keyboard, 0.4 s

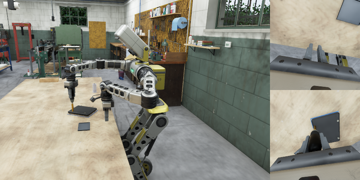R -468 483 1481, 0 100 0, 31 0 95, 33. L -165 523 1171, -1 100 0, -20 0 98, 17. Base. Camera 1395, 1 28 96, 100 -2 0

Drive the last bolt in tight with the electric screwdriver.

R> d1 r16 w1 x10
